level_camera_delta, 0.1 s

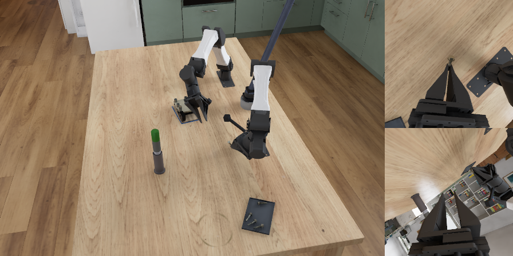R 14 947 1317, 19 51 -84, 91 -42 -5, 22. L 132 983 1176, -33 88 35, 72 0 69, 4. Camera 1064, -2 60 80, 100 4 0

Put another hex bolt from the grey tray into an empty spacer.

R525495480490491496501 L491501528502506505496
